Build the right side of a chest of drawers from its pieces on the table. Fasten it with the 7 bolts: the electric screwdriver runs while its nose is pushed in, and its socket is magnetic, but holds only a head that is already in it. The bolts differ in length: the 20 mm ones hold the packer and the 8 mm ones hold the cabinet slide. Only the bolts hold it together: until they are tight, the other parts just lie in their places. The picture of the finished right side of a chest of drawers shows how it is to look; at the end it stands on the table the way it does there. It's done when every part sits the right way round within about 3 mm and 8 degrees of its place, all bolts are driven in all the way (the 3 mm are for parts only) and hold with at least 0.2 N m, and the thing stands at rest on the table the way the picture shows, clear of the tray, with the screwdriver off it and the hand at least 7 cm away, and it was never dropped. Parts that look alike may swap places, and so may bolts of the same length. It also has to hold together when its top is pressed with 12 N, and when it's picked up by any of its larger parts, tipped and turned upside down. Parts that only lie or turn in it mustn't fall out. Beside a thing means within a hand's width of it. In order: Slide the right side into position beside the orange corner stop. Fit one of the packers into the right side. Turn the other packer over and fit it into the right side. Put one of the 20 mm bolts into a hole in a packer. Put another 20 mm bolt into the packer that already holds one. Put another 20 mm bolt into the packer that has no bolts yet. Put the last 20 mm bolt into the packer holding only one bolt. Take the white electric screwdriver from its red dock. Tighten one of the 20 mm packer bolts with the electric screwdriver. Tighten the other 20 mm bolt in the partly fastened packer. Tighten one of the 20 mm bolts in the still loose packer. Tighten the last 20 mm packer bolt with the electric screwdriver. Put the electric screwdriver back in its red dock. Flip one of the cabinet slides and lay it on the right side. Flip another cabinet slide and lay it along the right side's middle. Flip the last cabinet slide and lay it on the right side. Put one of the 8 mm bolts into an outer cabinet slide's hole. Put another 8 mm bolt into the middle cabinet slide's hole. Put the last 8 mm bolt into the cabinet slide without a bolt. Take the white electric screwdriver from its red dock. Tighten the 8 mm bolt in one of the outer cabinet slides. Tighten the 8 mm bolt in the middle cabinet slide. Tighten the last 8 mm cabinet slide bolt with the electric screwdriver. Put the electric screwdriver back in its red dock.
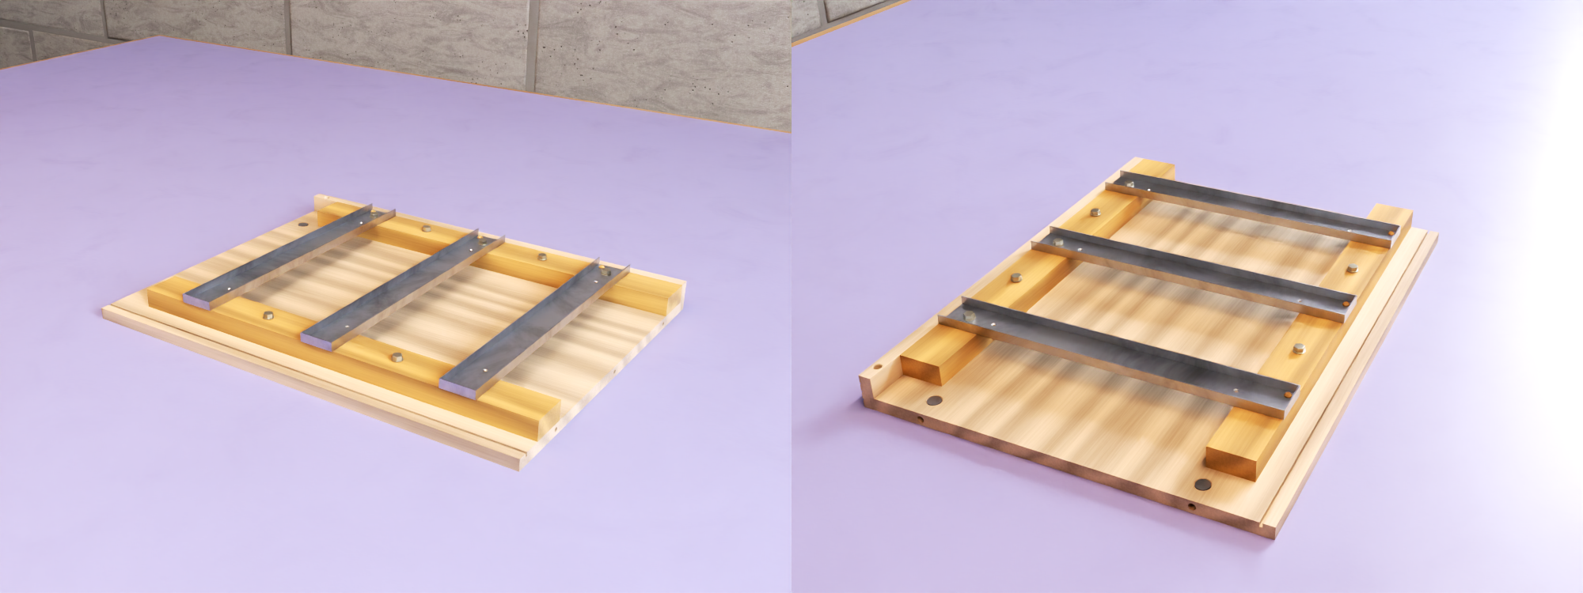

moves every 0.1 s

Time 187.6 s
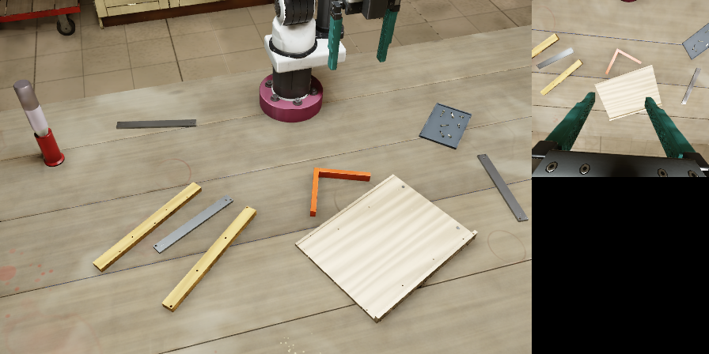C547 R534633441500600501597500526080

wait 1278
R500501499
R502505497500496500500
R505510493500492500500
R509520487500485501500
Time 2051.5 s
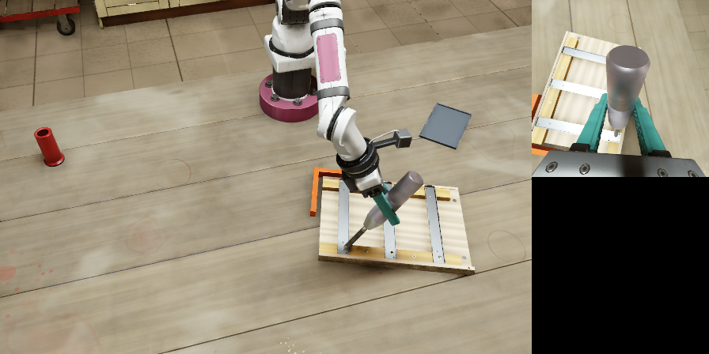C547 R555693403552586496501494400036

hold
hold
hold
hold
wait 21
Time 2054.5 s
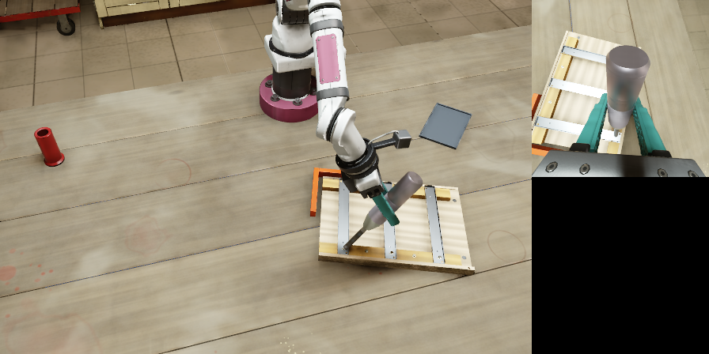C547 R555693403552586496502494400036

hold
hold
hold
hold
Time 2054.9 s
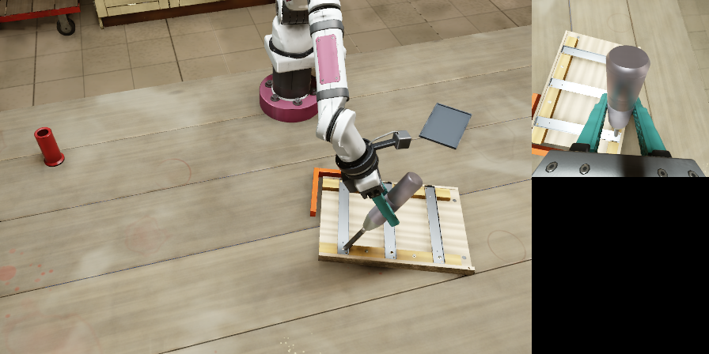C547 R555693403552586496501494400036

hold
hold
hold
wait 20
R499500501
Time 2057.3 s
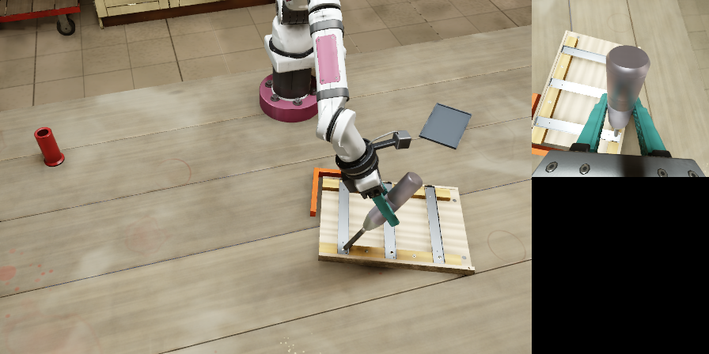C547 R555693403552586496501494400036

R499501501
hold
hold
hold
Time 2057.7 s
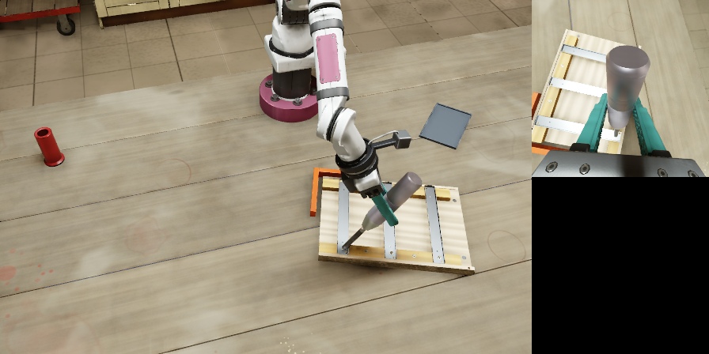C547 R555694403551586496501494400036

hold
hold
hold
hold
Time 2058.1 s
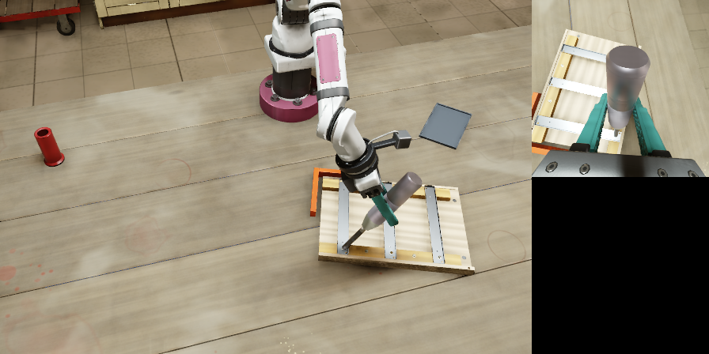C547 R555694403551586496501494400036

hold
hold
hold
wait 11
R500500500
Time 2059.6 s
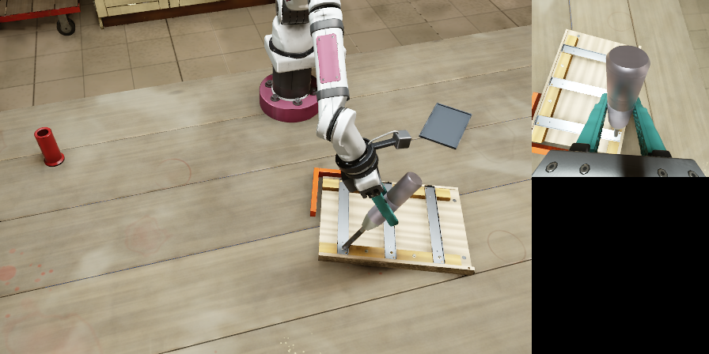C547 R555694403551586496502494400036

R499499500
R497497499500500497500
R495495499501500494500
R491493498501500491500
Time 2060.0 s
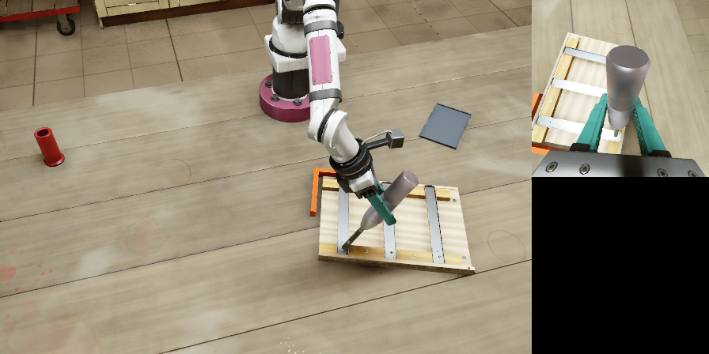C547 R553692403556583496501495400036

R488492498501500488500
R486491498502500487500
R485492497502500486500
R485493497501500486500
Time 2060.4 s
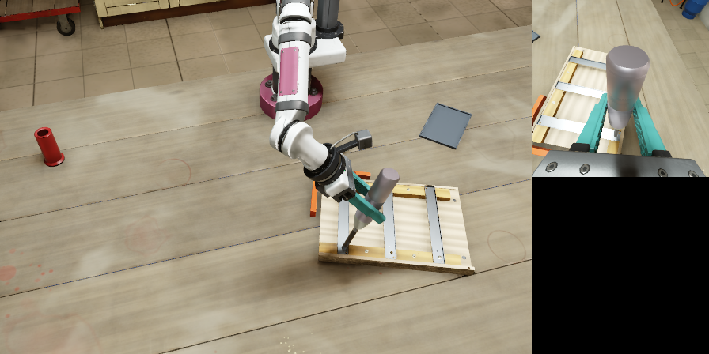C547 R547689402571571498500497400036

R485494498502500486500
R485495499502500487500
R485496499501500488500
R488497498501500490500
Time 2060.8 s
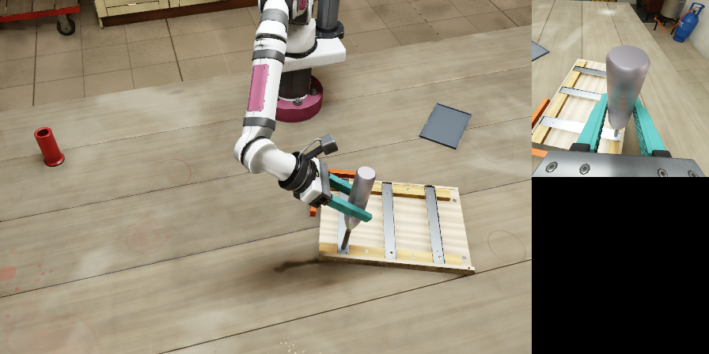C547 R541687402583556500500499400036

R492498499501500493500
hold
R499499500
hold
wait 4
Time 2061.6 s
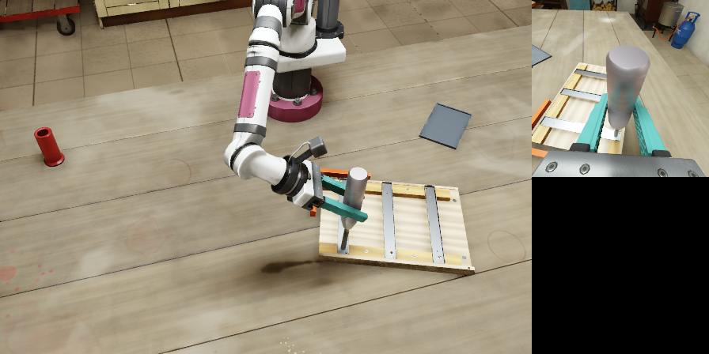C547 R540687401585552500500500400036

hold
hold
hold
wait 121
R500501500
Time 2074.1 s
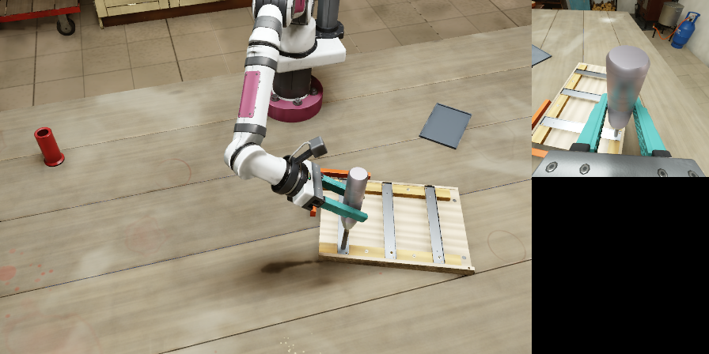C547 R540687401585552500500500400036

R500503500
R500504500
hold
hold
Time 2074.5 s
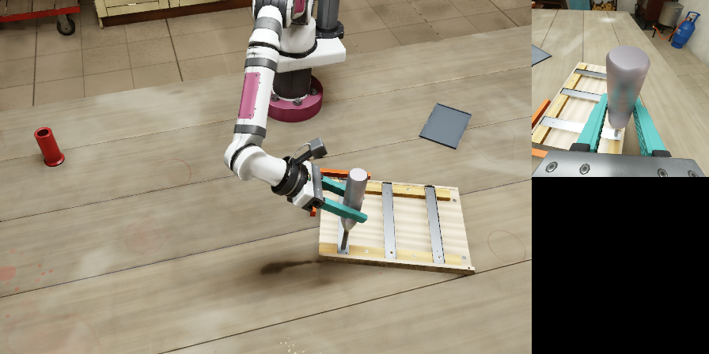C547 R540687401585552500500500400036

hold
hold
hold
hold
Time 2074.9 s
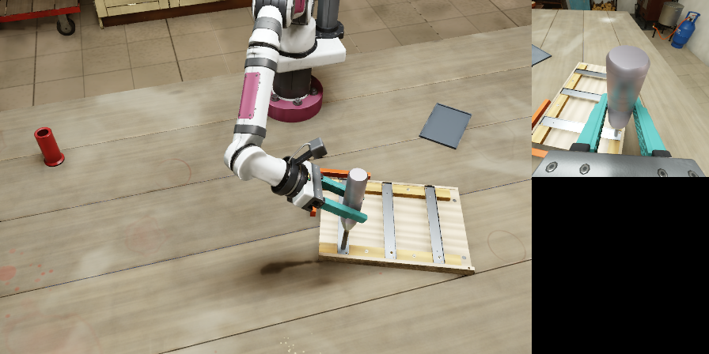C547 R540687401585552500500500400036

hold
hold
hold
hold
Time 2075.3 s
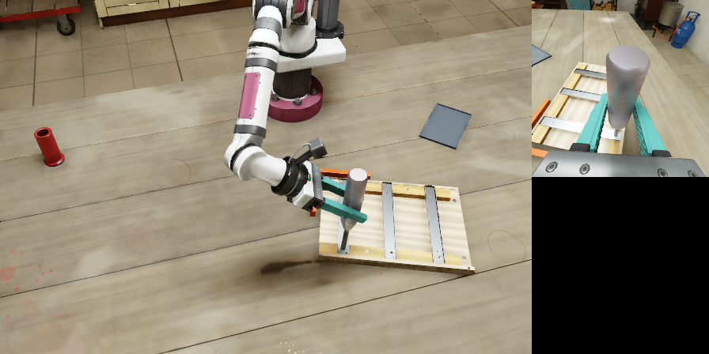C547 R540688401585552500500500400036

hold
hold
hold
hold
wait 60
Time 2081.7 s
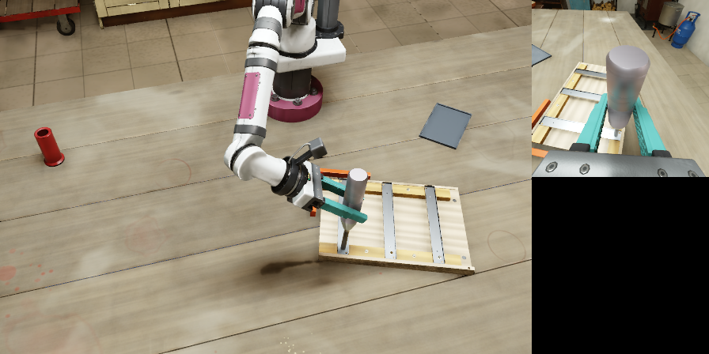C547 R540688401585552500500500400036

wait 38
R500502500
hold
R500503500
hold
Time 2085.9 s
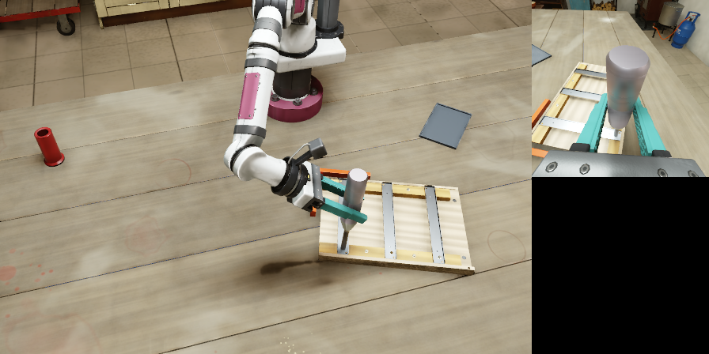C547 R540688401585552500500500400036

hold
hold
hold
hold
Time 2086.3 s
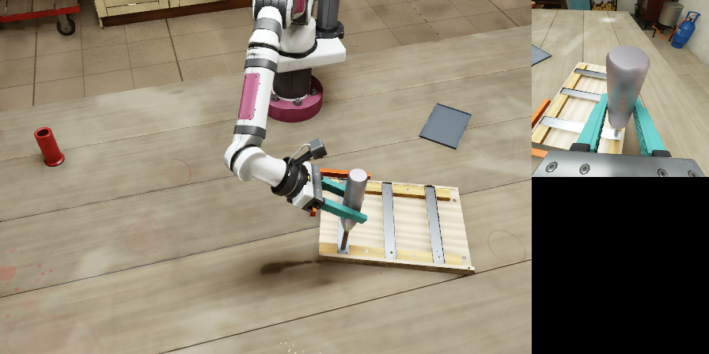C547 R540688401585552500500500400036

hold
hold
hold
hold
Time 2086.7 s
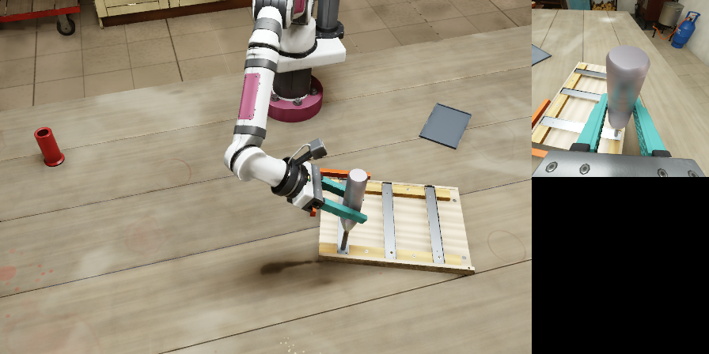C547 R540688401585552500500500400036

hold
hold
hold
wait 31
R500503500
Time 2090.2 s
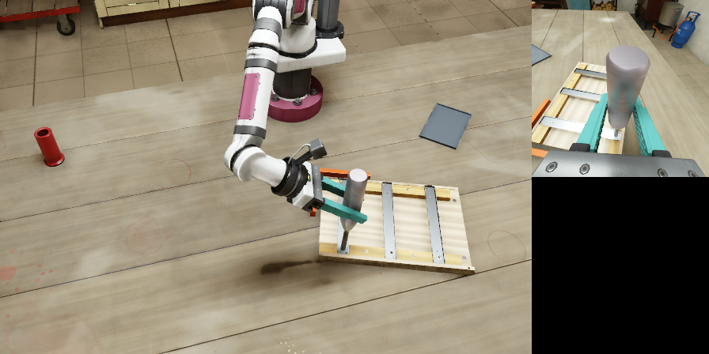C547 R540688401585552500500500400036

hold
hold
hold
hold
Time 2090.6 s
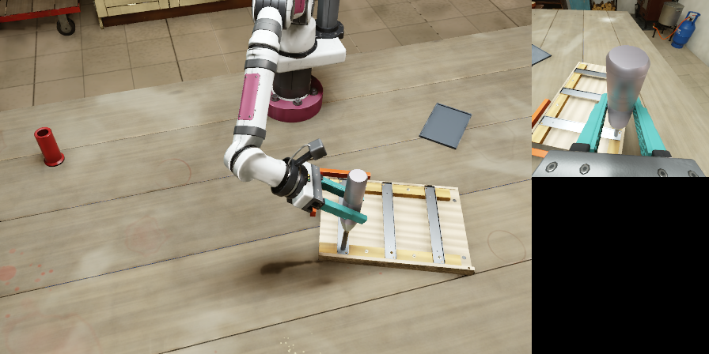C547 R540688401585552500500500400036

hold
hold
hold
hold
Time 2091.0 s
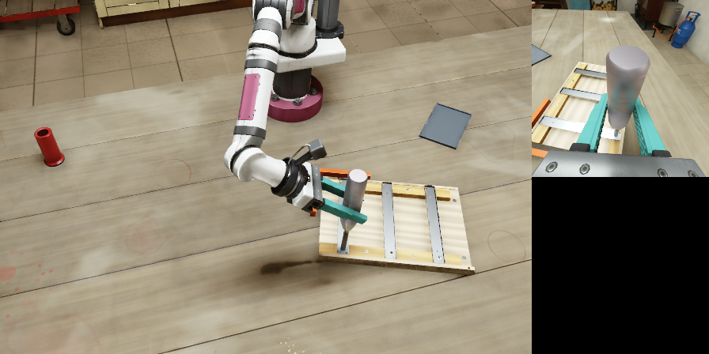C547 R540688401585552500500500400036

hold
hold
hold
hold
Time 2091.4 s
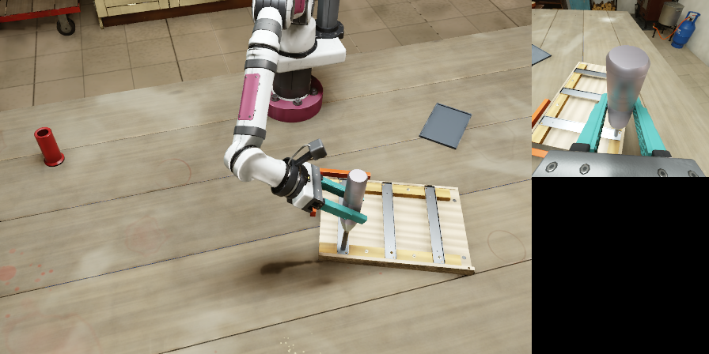C547 R540688401585552500500500400036

hold
hold
hold
hold
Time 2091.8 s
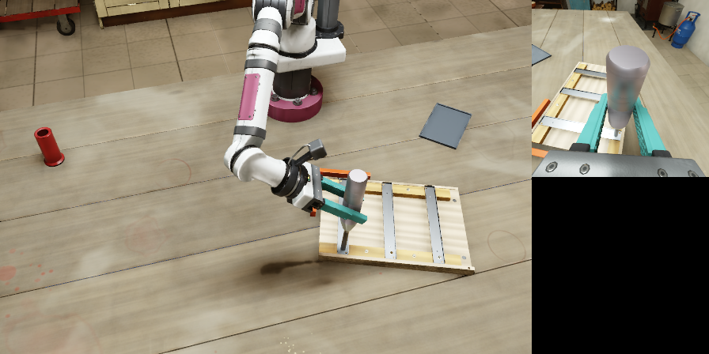C547 R540688401585552500500500400036

hold
hold
hold
hold
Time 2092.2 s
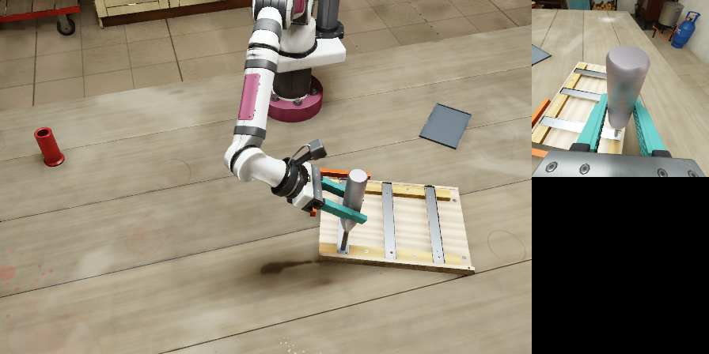C547 R540688401585552500500500400036

hold
hold
hold
hold
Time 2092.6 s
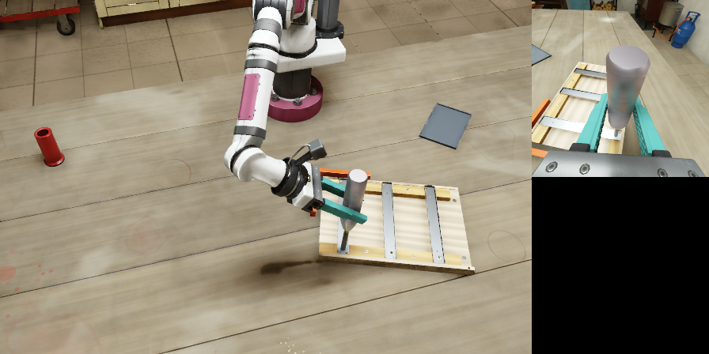C547 R540688401585552500500500400036

hold
hold
hold
hold
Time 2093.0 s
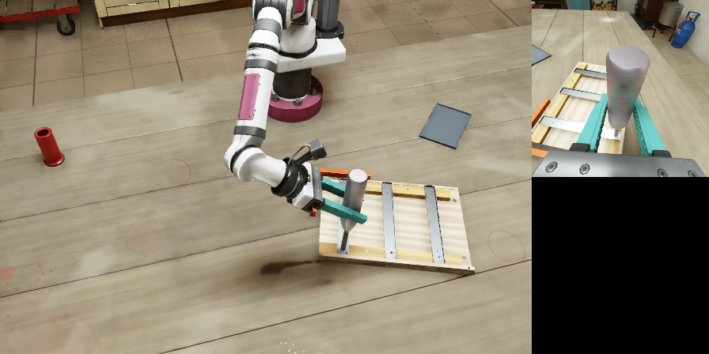C547 R540688401585552500500500400036

hold
hold
hold
hold
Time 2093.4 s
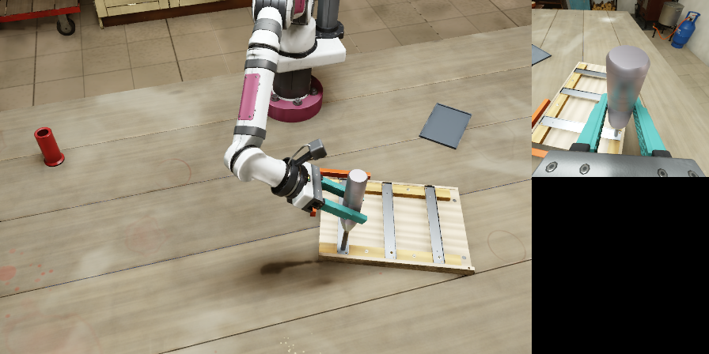C547 R540688401585552500500500400036

hold
hold
hold
hold
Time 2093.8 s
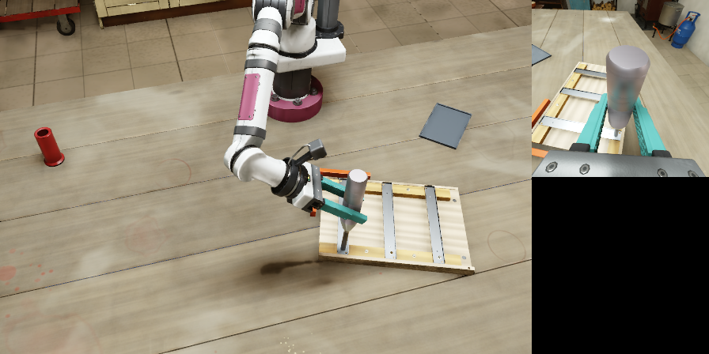C547 R540688401585552500500500400036

hold
hold
hold
hold
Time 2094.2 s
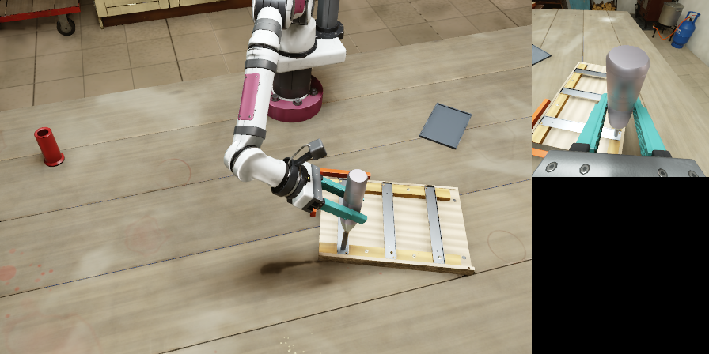C547 R540688401585552500500500400036

hold
hold
hold
hold
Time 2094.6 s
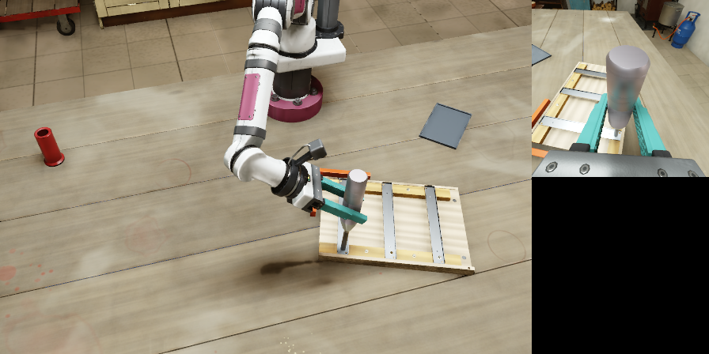C547 R540688401585552500500500400036

hold
hold
hold
hold
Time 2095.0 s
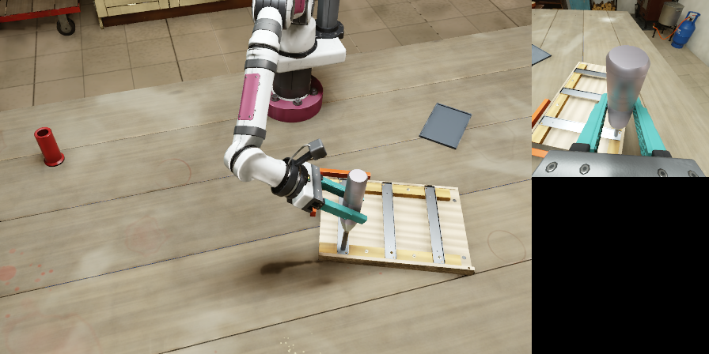C547 R540688401585552500500500400036

hold
hold
hold
R500499500
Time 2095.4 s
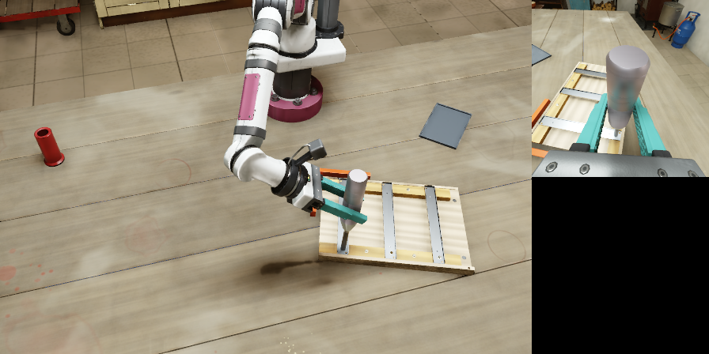C547 R540688401585552500500500400036

R500496500
R500496500
hold
hold
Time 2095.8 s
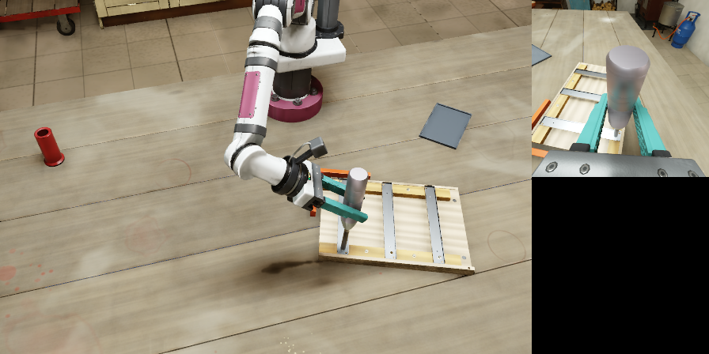C547 R540687401585553500500500400036

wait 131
R499500500
R500503500
R500504500
hold
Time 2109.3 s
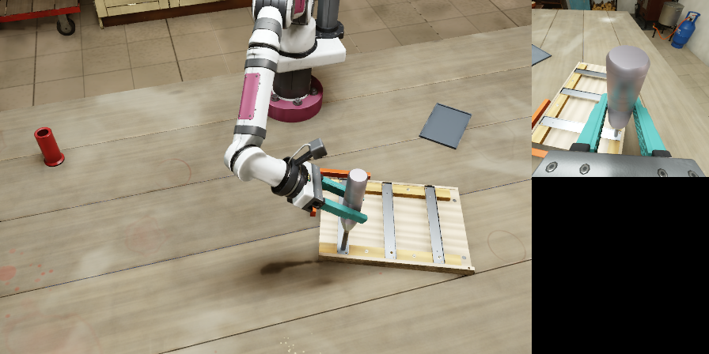C547 R540688401585552500500500400036

hold
hold
hold
hold
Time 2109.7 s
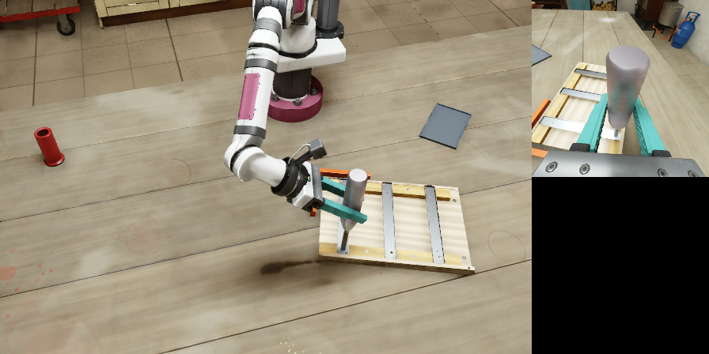C547 R540688401585552500500500400036

hold
hold
hold
hold
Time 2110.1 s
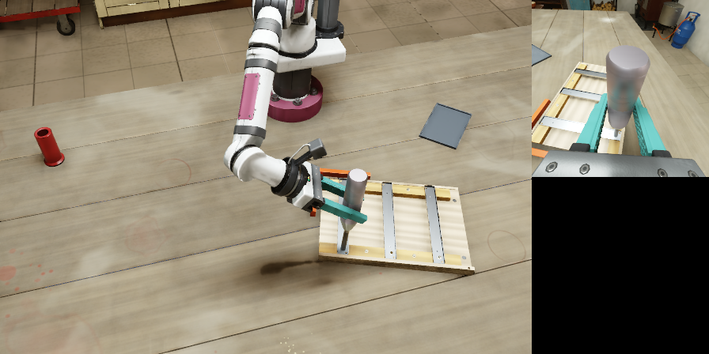C547 R540688401585552500500500400036

hold
hold
hold
hold
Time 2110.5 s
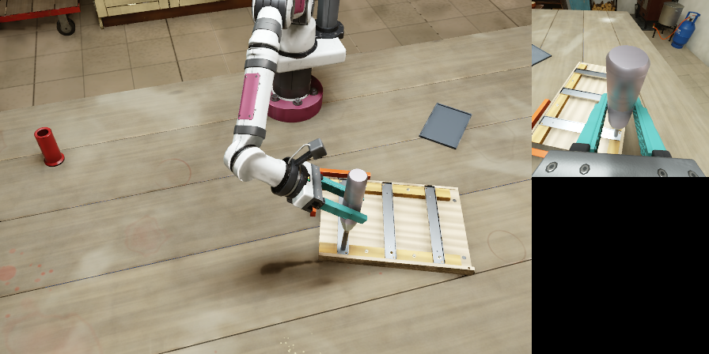C547 R540688401585552500500500400036

hold
hold
hold
hold
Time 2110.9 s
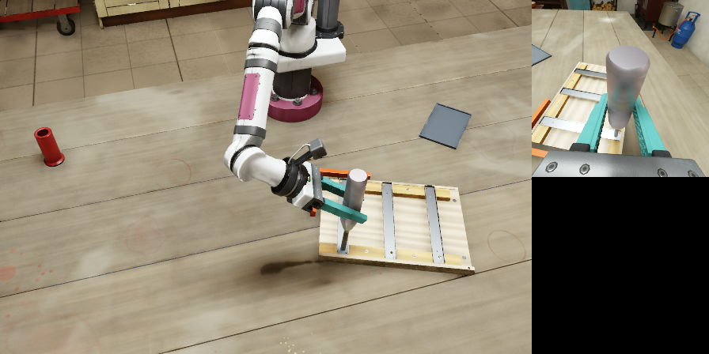C547 R540688401585552500500500400036

hold
hold
hold
hold
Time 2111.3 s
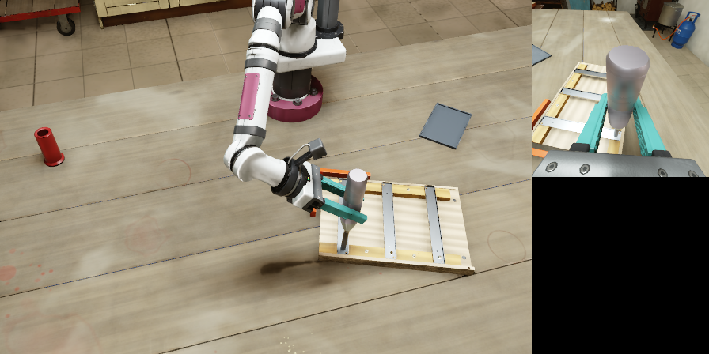C547 R540688401585552500500500400036

hold
hold
hold
hold
